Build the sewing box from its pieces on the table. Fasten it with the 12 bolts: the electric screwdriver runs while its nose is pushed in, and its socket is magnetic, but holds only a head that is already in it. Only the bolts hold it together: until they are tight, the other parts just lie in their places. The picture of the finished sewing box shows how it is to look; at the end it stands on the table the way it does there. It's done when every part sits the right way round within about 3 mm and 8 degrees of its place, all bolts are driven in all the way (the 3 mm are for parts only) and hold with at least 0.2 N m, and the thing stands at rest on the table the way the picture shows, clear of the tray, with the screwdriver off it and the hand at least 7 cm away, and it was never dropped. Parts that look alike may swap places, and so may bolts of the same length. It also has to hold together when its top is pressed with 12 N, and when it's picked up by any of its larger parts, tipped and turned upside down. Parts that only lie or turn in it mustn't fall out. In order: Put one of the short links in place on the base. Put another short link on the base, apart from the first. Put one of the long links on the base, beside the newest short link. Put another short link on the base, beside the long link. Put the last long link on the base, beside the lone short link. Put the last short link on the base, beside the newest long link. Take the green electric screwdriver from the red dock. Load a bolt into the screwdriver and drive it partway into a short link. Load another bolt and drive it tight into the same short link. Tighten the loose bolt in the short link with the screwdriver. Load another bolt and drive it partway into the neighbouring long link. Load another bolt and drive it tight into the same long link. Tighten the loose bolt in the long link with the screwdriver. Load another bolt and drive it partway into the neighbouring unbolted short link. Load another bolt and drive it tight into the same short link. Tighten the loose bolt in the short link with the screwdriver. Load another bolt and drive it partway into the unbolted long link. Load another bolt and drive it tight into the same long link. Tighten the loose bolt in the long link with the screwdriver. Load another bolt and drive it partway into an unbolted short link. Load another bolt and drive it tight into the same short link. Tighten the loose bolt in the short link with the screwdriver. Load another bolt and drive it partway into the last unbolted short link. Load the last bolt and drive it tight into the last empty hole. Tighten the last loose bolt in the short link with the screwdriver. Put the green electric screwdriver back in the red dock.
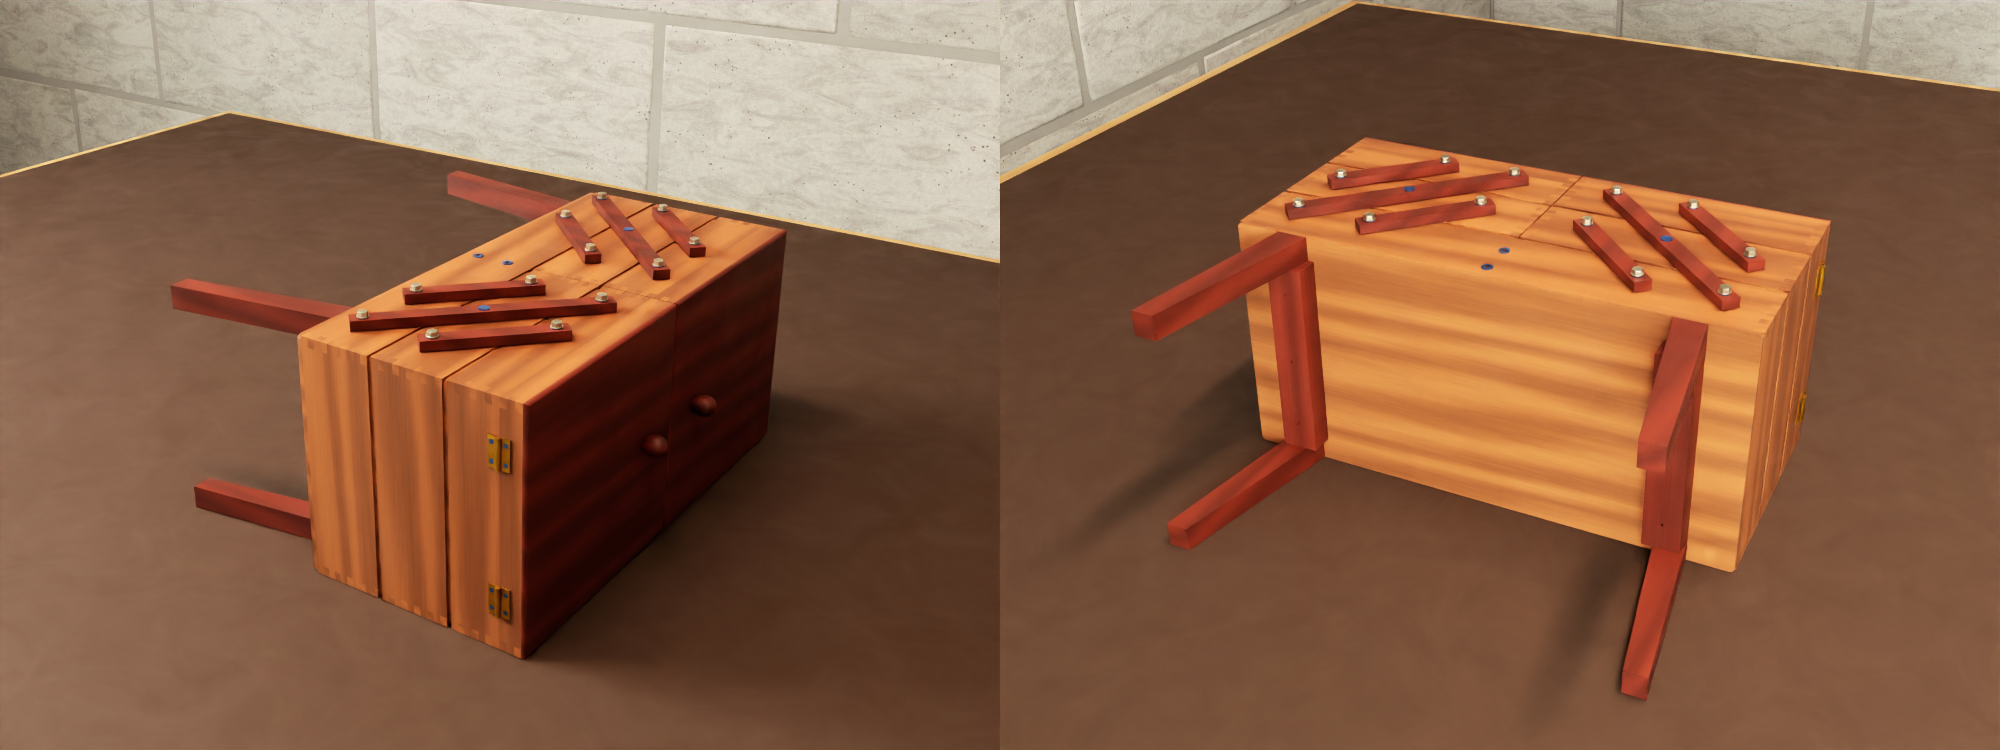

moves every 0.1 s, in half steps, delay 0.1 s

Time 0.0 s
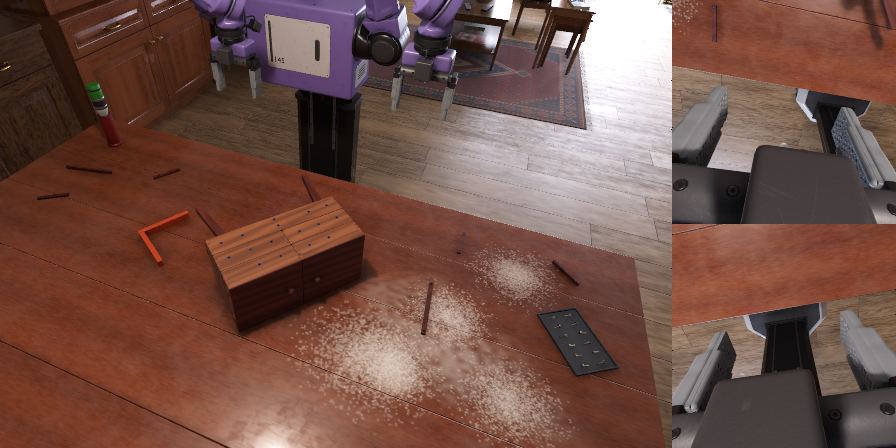C544 R439632503498600500406498535094e374566555 L546616454500600499407500536094e517542529

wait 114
R500492500 L500492500
R500476500e500478500 L500476500e500478500
R500458500e500456500 L500458500e500456500
R500442500e500438498 L500442500e500436498
R500436502e498432498 L500436502e498430498
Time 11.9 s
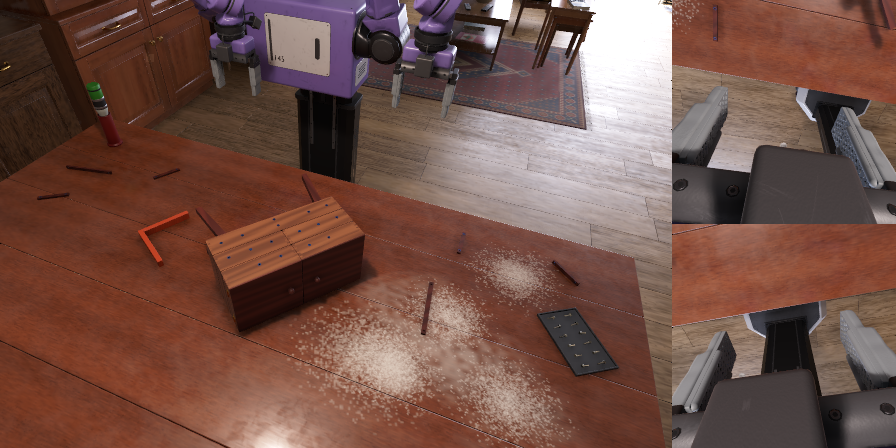C544 R439628503498600500406498535094e374561555 L546612454500600499407500536094e517537530

R500440500e498438498 L500440502e498436498
R500454500 L500454500e498448498
hold
hold
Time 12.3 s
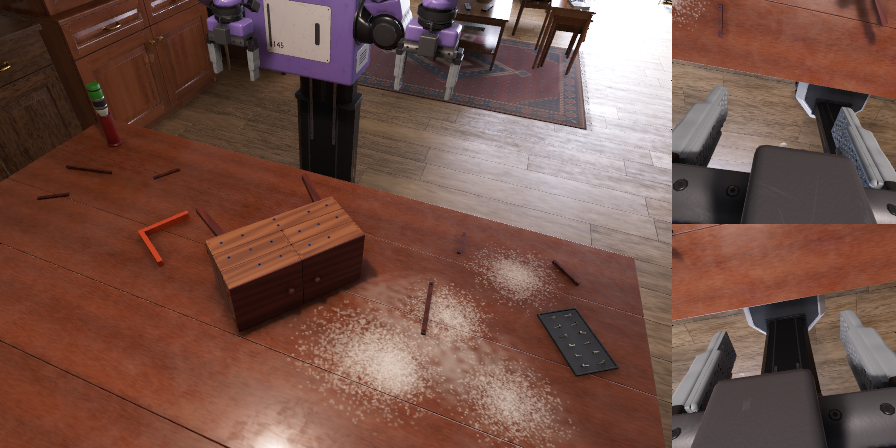C544 R439619503498600500406498535094e374552555 L546603454500600499407500536094e517529529

hold
hold
hold
hold
hold
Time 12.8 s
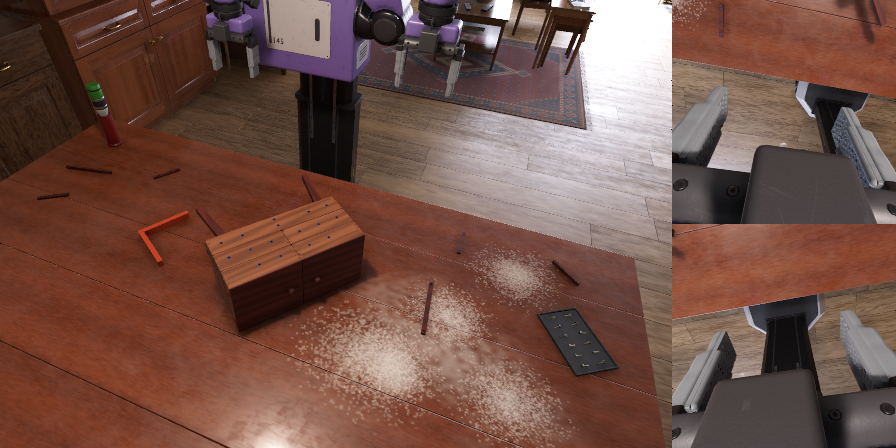C544 R439618503498600500406498535094e374552555 L546603454500600499407500536094e517528529

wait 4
L502506498
L511520494
L522540490
L533562484
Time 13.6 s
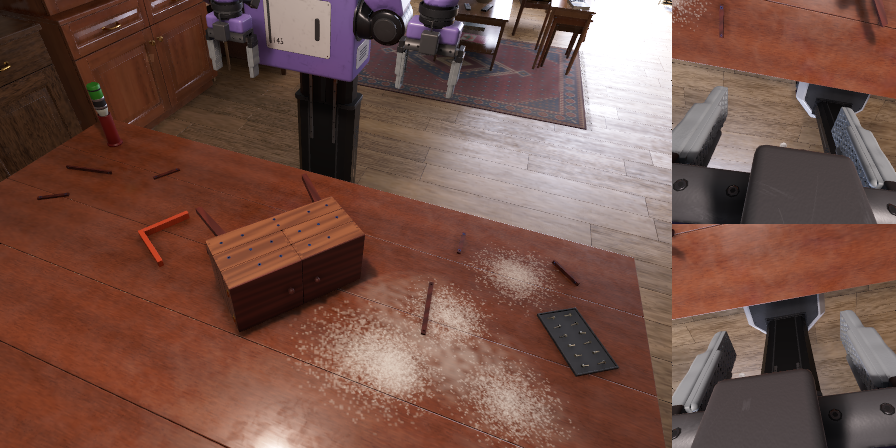C544 R439618503498600500406498535094e374552555 L547605454500600499407500536094e518528528

L542582479500500500496
L549600476
L553612477e527518426
L556618483
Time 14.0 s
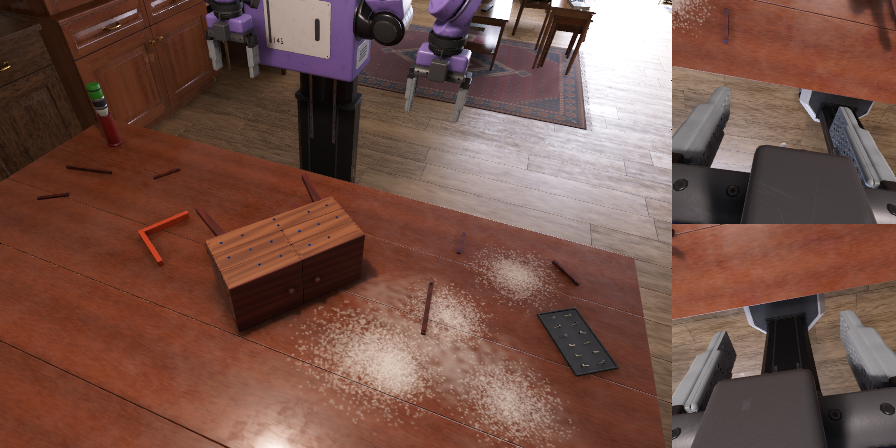C544 R439618503498600500406498535094e374552555 L554619450499600500407499536090e522530518

L554620491
L555622497
L553624499
L553624499498502500500e546540425
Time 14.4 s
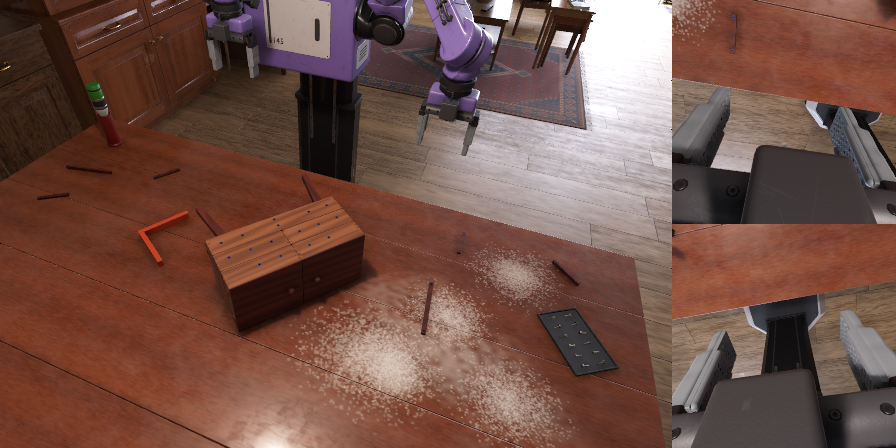C544 R439618503498600500406499535094e374552555 L563639449499600500407499536090e529534506

L553624497
L554624493
L555622489
L553622487
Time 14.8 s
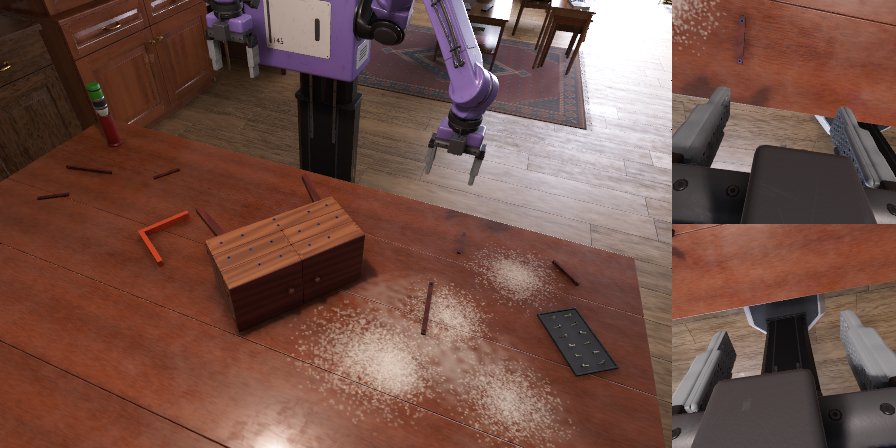C544 R439618503498600500406499535094e374552555 L570656448499600500407499537090e535540497

L553620487
L549614486
L545604488
L538590490
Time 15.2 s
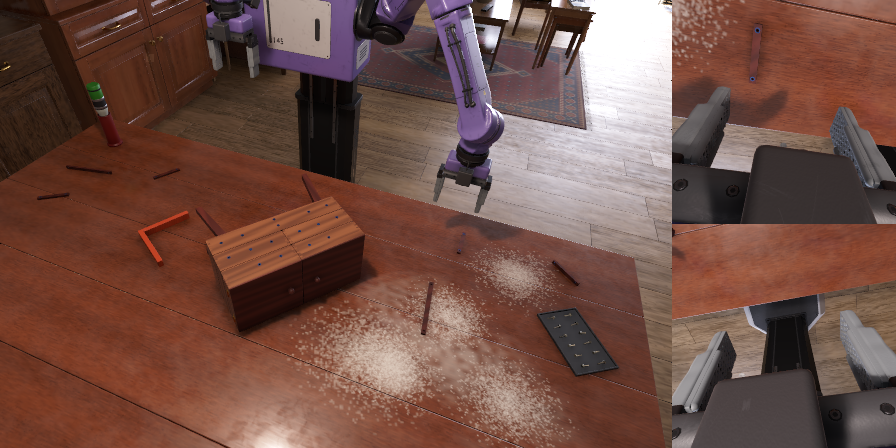C544 R439618503498600500406498535094e374552555 L578675446499600500407499537090e546551486

L530572493
L521554496
L513536496
hold
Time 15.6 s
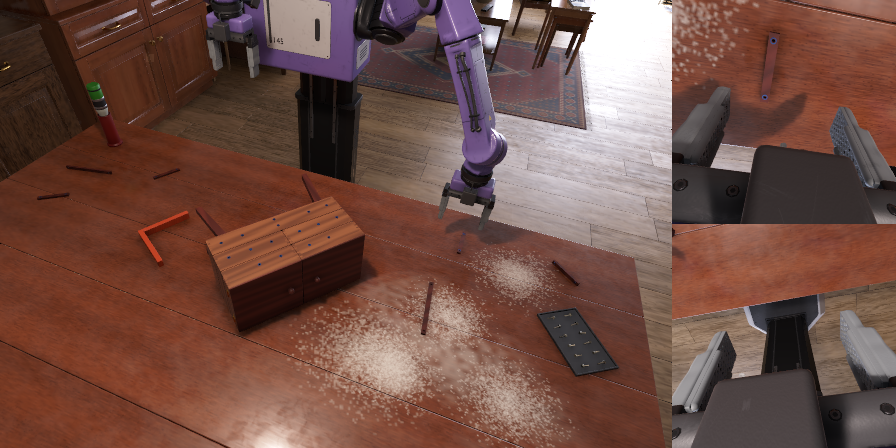C544 R439618503498600500406498535094e374552555 L583687445499600499407500537090e553562481

hold
hold
hold
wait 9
L500500500500500500460
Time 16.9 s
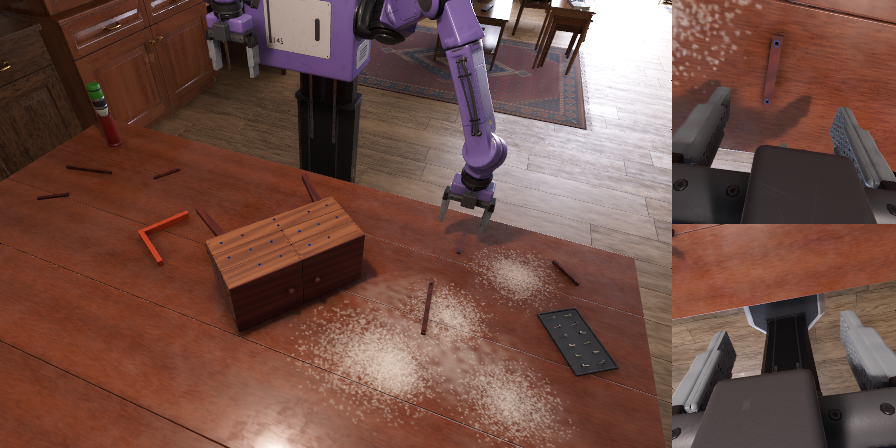C544 R439618503498600500406498535094e374552555 L583688445499600499407500537090e554563480

L503504496500500500460
L506510491500502500460
L511522486500502500465
L513532482e503536482
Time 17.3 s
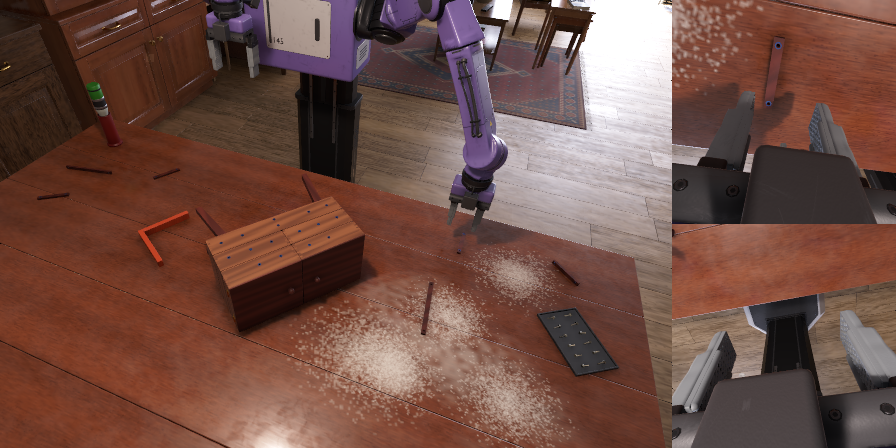C544 R439618503498600500406498535094e374552555 L584689444499600499407500538050e554564480

L513542484
L510548488
L505546493
L503542496
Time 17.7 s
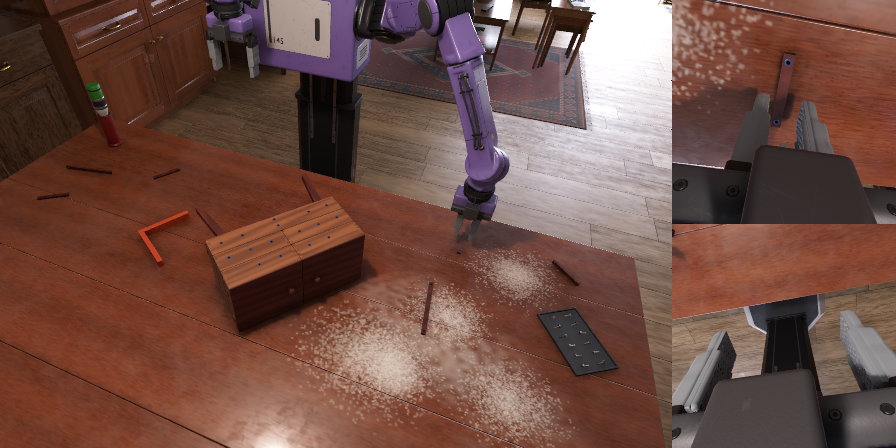C544 R439618503498600500406498535094e374552555 L586696442499600499408500538026e556572477

L500532500
L500524500
L500514500
hold
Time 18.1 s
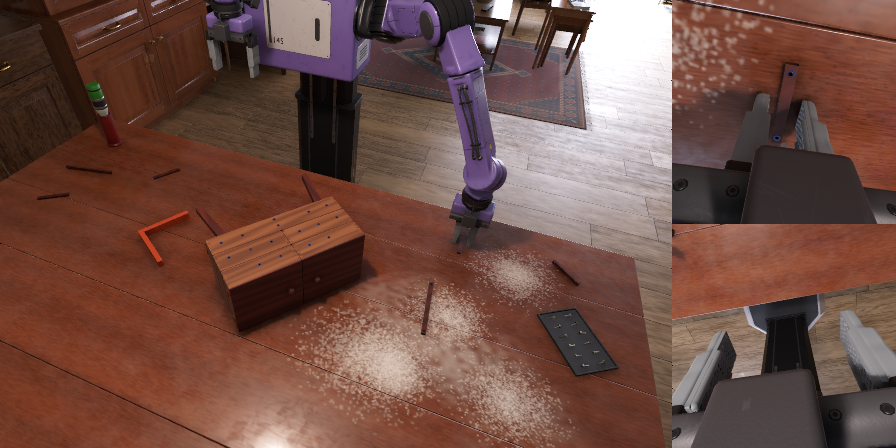C544 R439618503498600500406498535094e374552555 L586701442499600499408500538026e557575476

hold
hold
L500500500500500500474
hold
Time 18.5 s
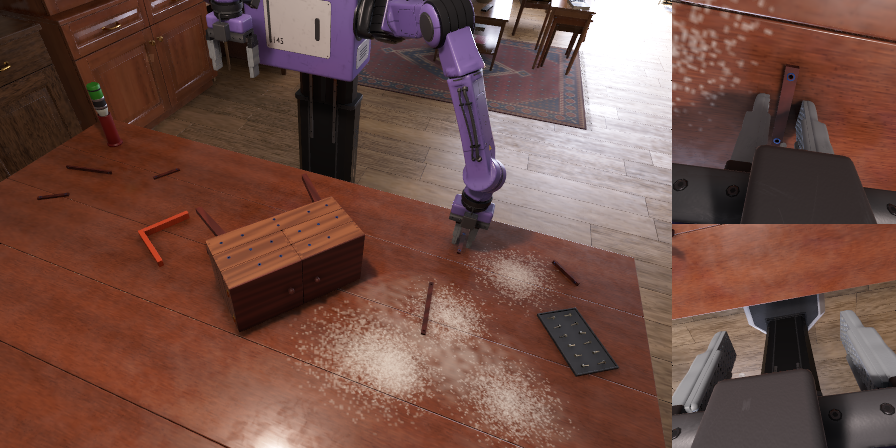C544 R439618503498600500406498535094e374552555 L586701442499600499408500538013e557576475

hold
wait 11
L498484500
L494464499
L481440495
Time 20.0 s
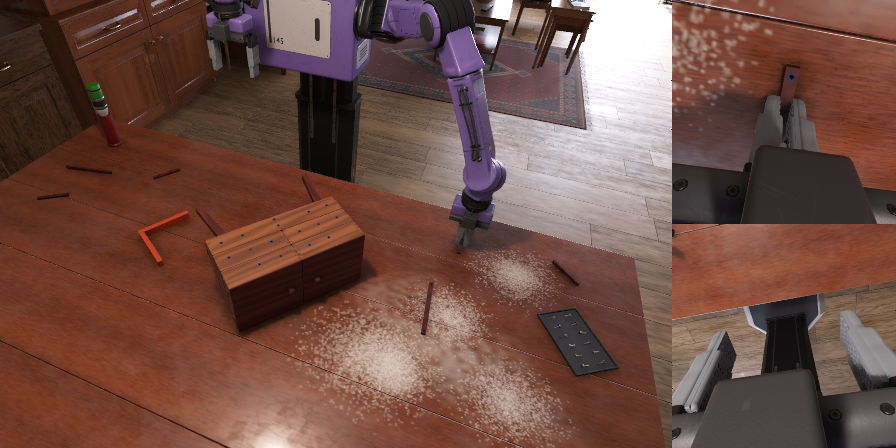C544 R439618503498600500406498535094e374552555 L586701442499600499408500538009e557575476

L463422490500498500500
L442410484
L423406476502496500500
L407408474502496500500
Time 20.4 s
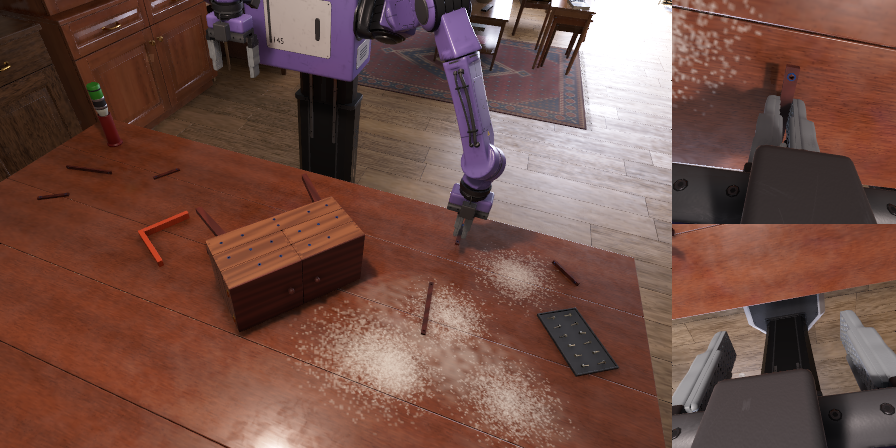C544 R439618503498600500406498535094e374552555 L580688440499600499407500537009e549564479

L396414470502494500500
L390420469
L386424468500494500500e410464527
L382428467
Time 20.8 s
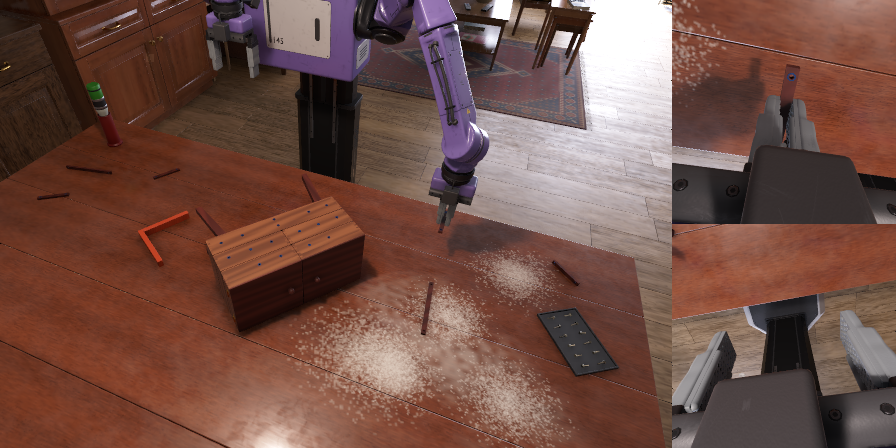C544 R439618503498600500406498535094e374552555 L564675434500600499406500535009e535555482

L380432467500494500500
L376436464
L376440464500494500500
L377446462502494500500
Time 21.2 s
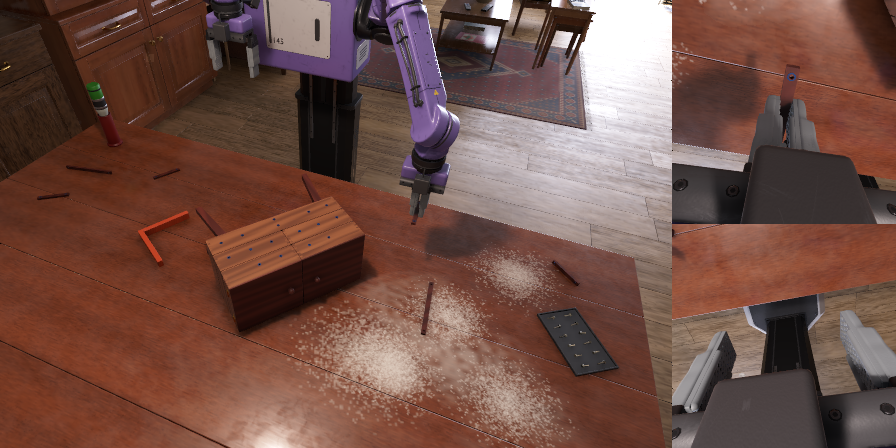C544 R439618503498600500406498535094e374552555 L545664429500600499405500532009e522552487

L374450464502494500500
L370458463500494502500
L370466463500494502500e441518510
L374478464500494502500
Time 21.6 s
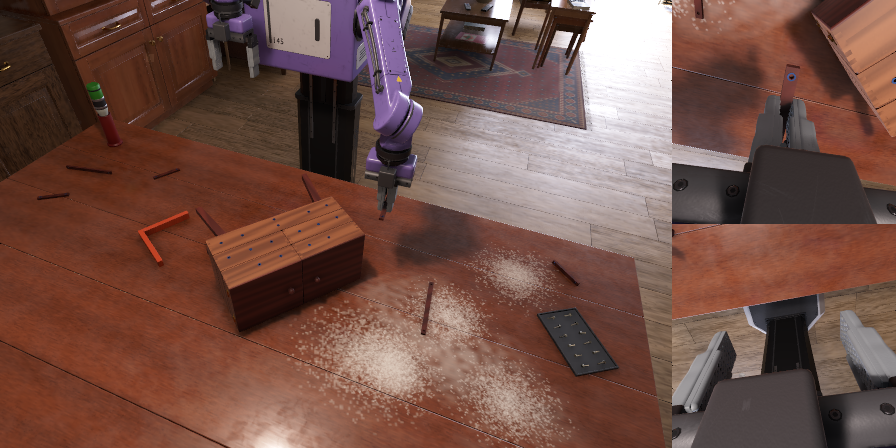C544 R439618503498600500406498535094e374552555 L527656423500600499404500529009e515552489

L380490465500494500500
L397508472
L421524478
L447532487500498502500
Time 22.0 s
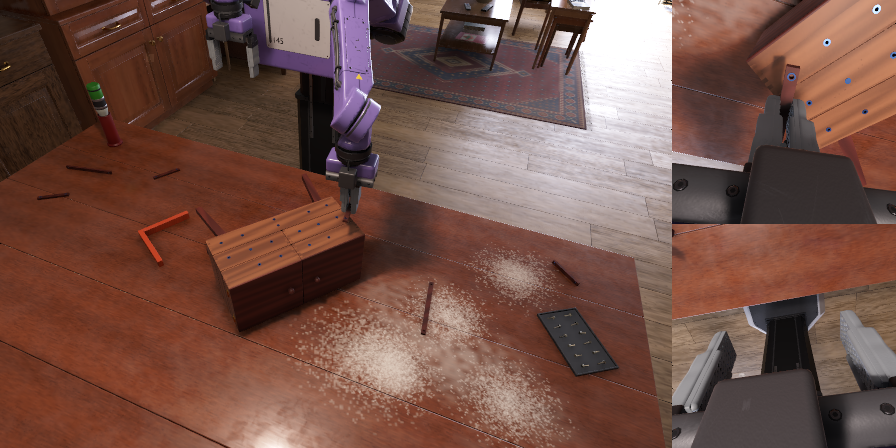C544 R439618503498600500406498535094e374552555 L506654417501600499403501526009e506559488

L471534491
L489524496
L496514497
hold
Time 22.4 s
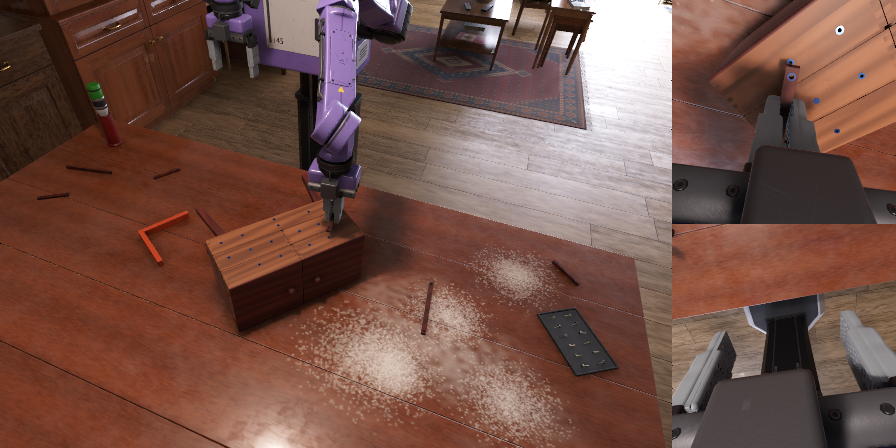C544 R439618503498600500406498535094e374552555 L501659415500600499403500525009e505562487

hold
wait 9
L500502500
L500506500
L500512498
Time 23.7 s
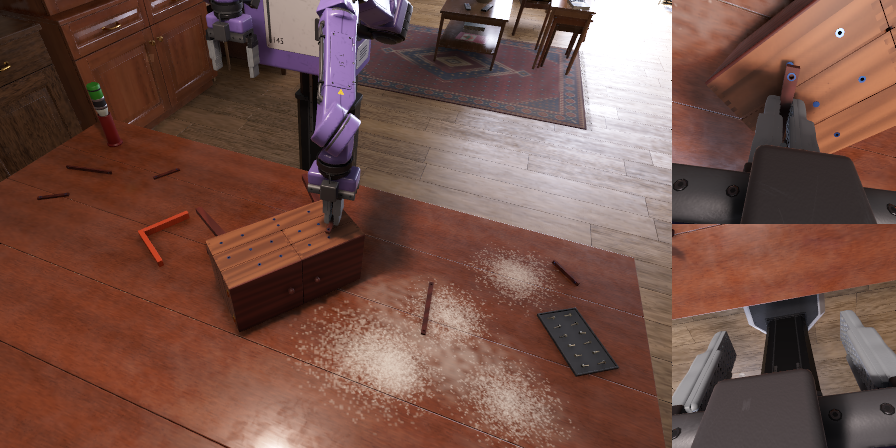C544 R439618503498600500406498535094e374552555 L501660415500600499403500525009e505563486

L502516498
L502518498
L502516498
L500514500
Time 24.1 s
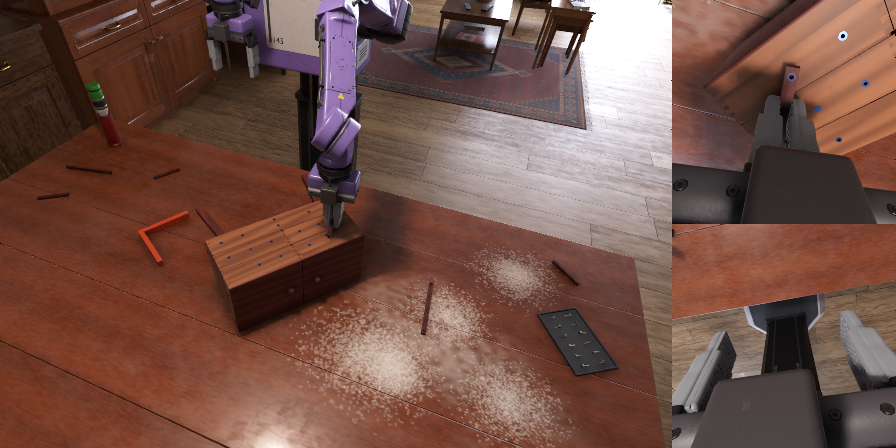C544 R439618503498600500406498535094e374552555 L501662415500600499403500525009e505564486

L500510500
hold
L500504500
hold
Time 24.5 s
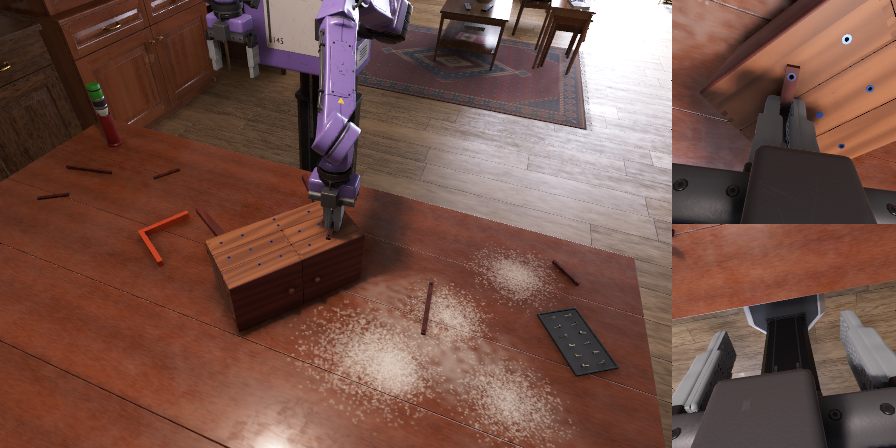C544 R439618503498600500406498535094e374552555 L502664415500600499403500525009e505565485

hold
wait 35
L500502500500500500514
L500502500500500500511
hold
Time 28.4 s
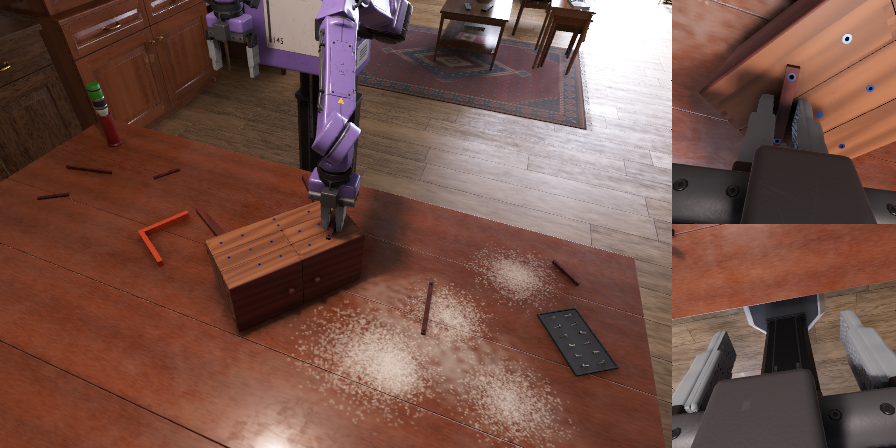C544 R439618503498600500406498535094e374552555 L502664415500600499403500525020e505565485

hold
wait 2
L500492500
L504478503
L514462515
